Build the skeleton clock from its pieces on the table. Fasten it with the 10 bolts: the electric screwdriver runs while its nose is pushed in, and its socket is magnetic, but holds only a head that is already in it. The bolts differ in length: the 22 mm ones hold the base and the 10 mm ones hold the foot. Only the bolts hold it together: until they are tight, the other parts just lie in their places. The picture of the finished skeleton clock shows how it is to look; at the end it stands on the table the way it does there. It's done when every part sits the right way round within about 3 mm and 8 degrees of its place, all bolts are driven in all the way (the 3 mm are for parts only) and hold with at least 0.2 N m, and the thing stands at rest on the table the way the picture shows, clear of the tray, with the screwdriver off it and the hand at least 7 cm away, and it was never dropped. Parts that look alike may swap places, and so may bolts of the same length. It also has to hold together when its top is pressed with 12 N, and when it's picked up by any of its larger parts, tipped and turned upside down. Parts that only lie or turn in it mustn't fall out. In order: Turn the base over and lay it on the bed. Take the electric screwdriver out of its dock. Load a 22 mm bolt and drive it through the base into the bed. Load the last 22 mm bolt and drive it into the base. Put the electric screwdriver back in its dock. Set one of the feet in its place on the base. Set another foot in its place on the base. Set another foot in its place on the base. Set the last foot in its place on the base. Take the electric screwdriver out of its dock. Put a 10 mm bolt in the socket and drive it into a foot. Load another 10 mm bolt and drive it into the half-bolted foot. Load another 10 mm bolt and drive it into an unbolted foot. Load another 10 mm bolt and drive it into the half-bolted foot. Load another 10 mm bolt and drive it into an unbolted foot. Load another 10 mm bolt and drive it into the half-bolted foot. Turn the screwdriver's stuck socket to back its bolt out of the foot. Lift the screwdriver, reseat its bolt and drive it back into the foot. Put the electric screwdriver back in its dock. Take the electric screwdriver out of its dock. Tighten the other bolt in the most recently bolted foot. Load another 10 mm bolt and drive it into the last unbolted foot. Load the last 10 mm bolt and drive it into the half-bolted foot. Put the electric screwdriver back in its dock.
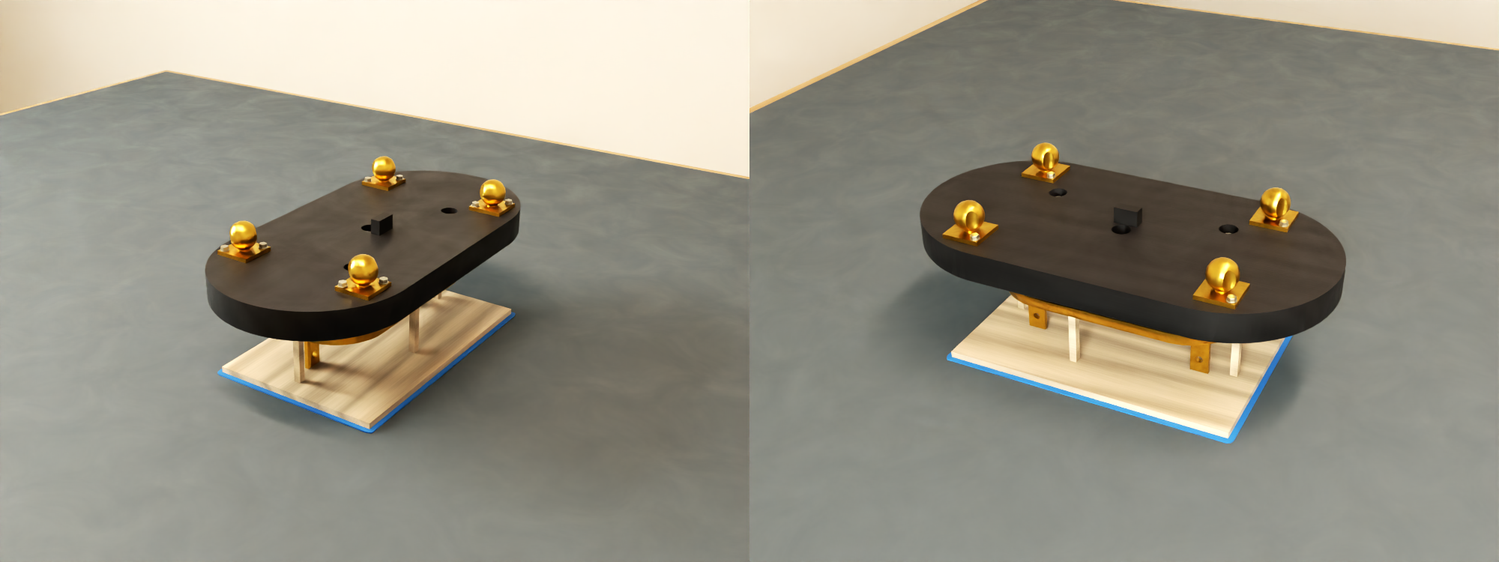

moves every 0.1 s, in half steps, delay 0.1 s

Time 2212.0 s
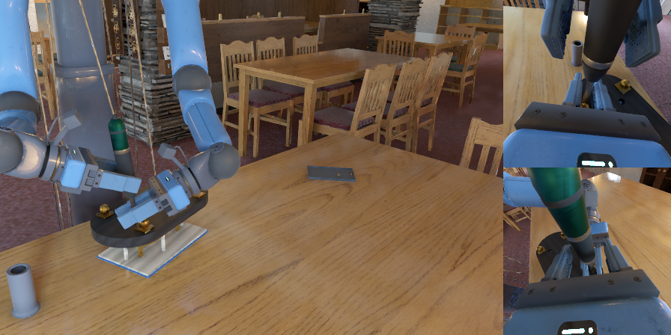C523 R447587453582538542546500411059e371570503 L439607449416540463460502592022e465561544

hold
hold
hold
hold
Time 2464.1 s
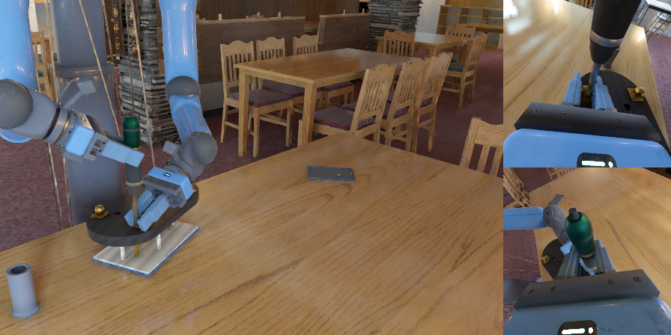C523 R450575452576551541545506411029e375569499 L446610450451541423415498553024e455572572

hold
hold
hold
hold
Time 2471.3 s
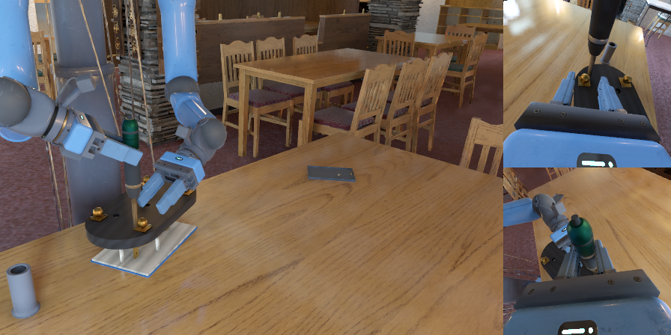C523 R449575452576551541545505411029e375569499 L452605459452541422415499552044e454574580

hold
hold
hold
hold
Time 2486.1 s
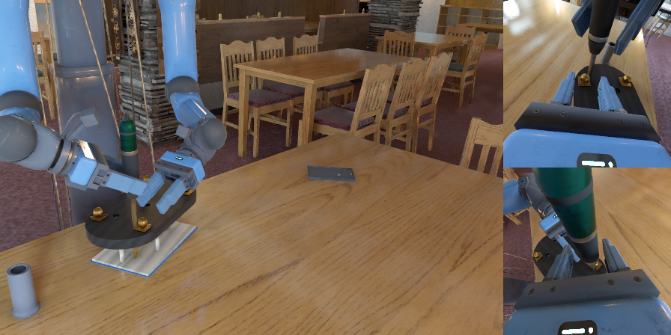C523 R449589454576550542545507411055e373570502 L452605460452541422415499552044e454574580

hold
hold
hold
hold
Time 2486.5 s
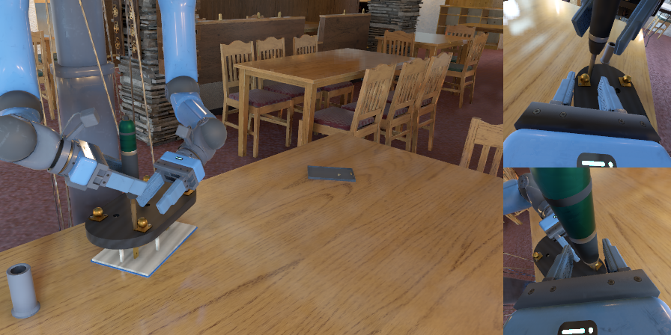C523 R449589454576550542545507411055e373570502 L452605460452541422415499552044e454574580

hold
hold
hold
hold
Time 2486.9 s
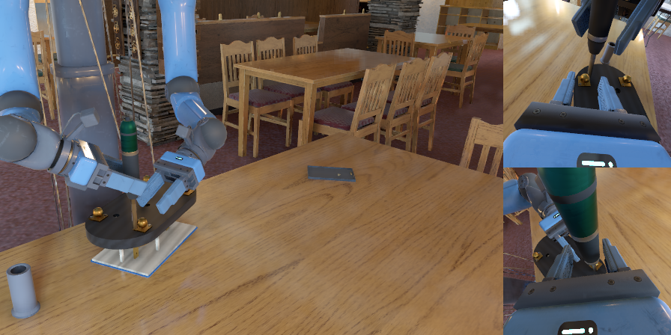C523 R449589454576550542545507411055e373570502 L452605460452541422415499552044e454574580

hold
hold
hold
hold
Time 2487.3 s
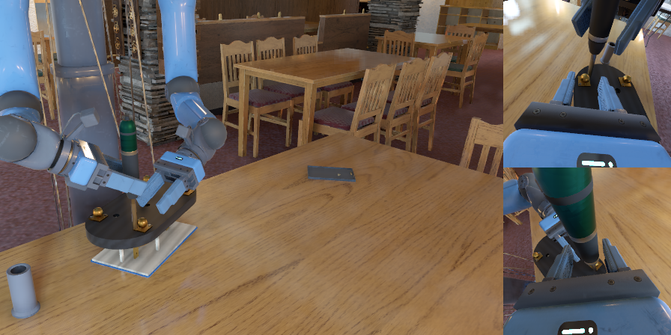C523 R449589454576550542545507411055e373570502 L452605460452541422415499552044e454574580

hold
hold
hold
hold
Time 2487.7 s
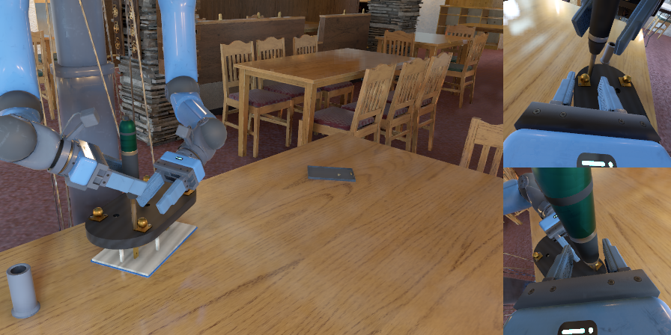C523 R449589454576550542545507411055e373570502 L452605460452541422415499552044e454574580

hold
hold
hold
hold
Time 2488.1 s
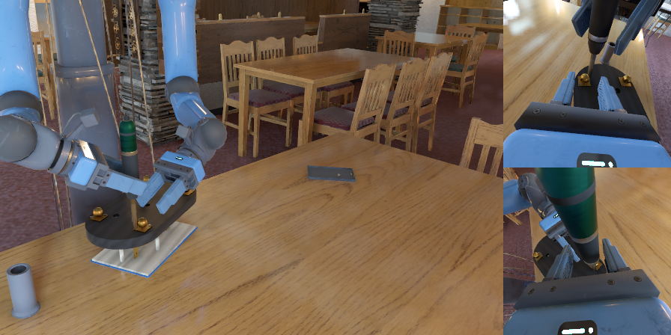C523 R449589454576550542545507411055e373570502 L452605460452541422415499552044e454574580

hold
hold
hold
hold
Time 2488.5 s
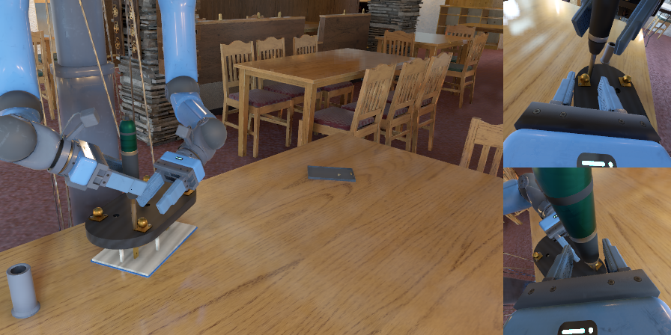C523 R449589454576550542545507411055e373570502 L452605460452541422415499552044e454574580

hold
hold
hold
R500500500500500500506 L500500500500498502503
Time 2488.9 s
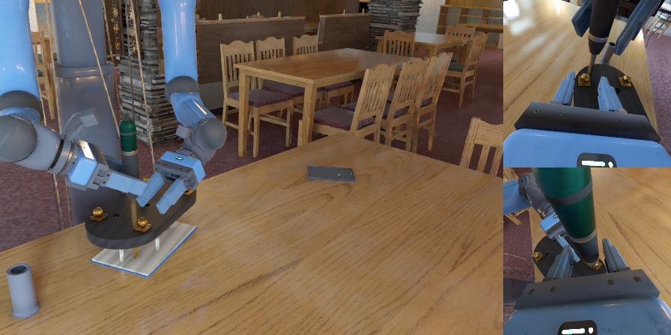C523 R449589454576550542545507411055e373570502 L452605460452541422415499552044e454574580

R502498498 L500500500499494504500
R502498498500500502500 L498502500499490508500
R502500498501500504500 L498502498502488510500
R504500497 L498502498502488510496
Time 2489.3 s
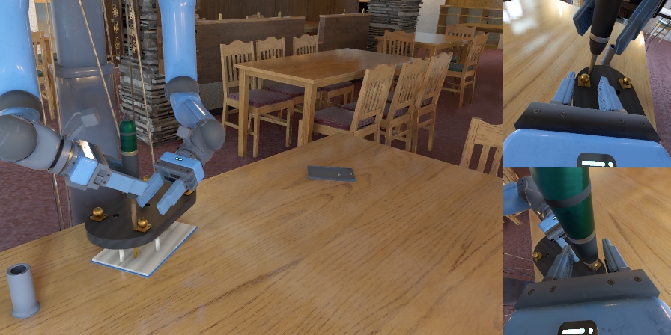C523 R449589453575550542545508411055e374570501 L452605459454539420413496548044e454574581

R506500499498500502500 L500500498502488510500
R504500499498500502500 L500500498502488510500
R502498500500500502500 L498502500500488510500
L498502500499490508500
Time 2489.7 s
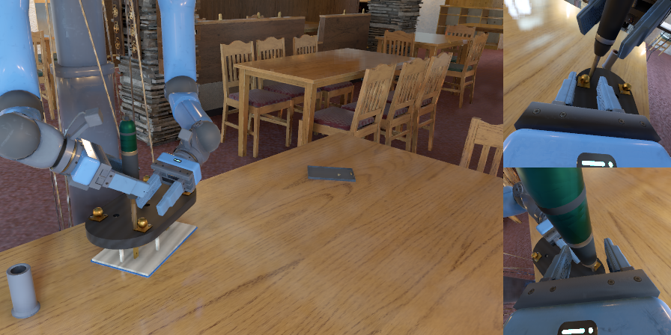C523 R450589453574552542545508411061e374569501 L452605459459537417409489540040e453574583

hold
hold
hold
hold
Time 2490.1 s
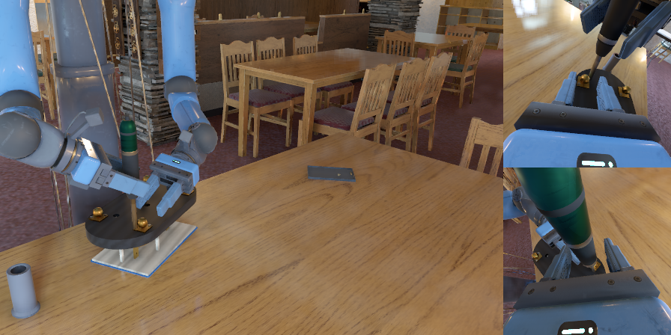C523 R450589453574552542545509411061e375569501 L452606459461535415408485536040e452574584

hold
hold
hold
hold
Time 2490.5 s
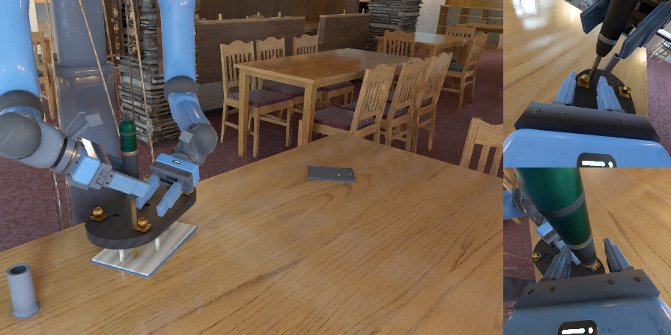C523 R450589453574552542545509411061e375569501 L452606459461535415408485536040e452574584

hold
hold
hold
hold
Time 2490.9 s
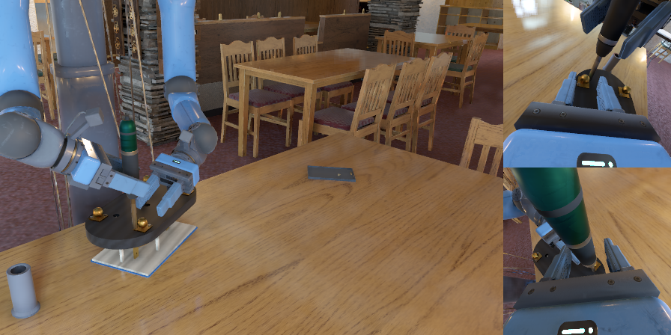C523 R450589453574552542545509411061e375569501 L452606459461535415408485536040e452574584

hold
hold
hold
hold
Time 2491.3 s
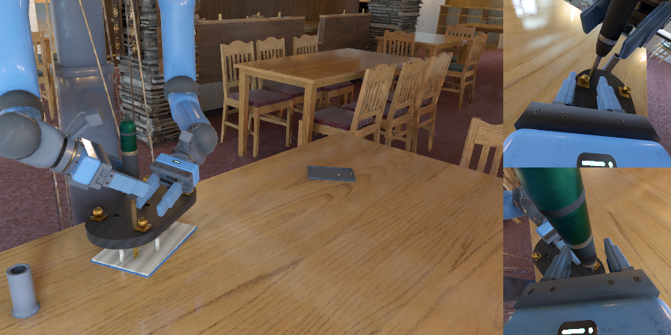C523 R450589453574552542545509411061e375569501 L452606459461535415408485536040e452574584

hold
hold
hold
hold
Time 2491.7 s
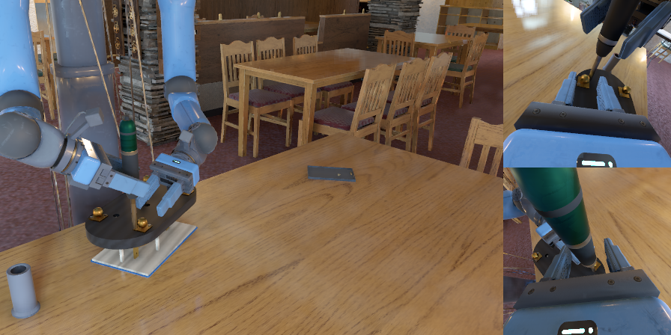C523 R450589453574552542545509411061e375569501 L452606459461535415408485536040e452574584

hold
hold
hold
hold
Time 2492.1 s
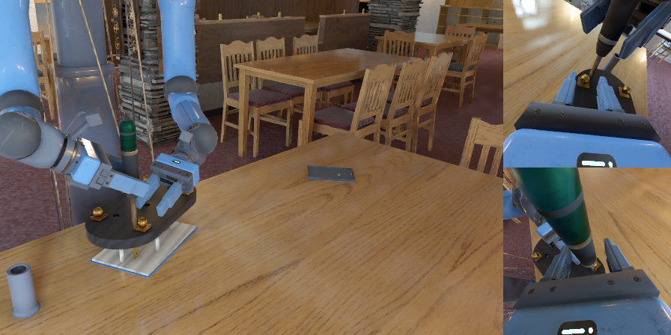C523 R450589453574552542545509411061e375569501 L452606459461535415408485536040e452574584

hold
L500500500500500500503
L497502496
L494504489
